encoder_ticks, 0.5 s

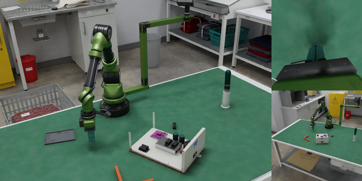R joints 30 21 -14 124 -2 41 49, 248 -230 42, 1 0 -100, 94 -35 1, 6. Camera 1417 -569 905, -79 40 -46, 47 88 -4
2392,2287,1886,3462,2030,2516,2605,6

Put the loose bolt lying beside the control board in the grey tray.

2555,2317,1832,3458,2082,2498,2498,5
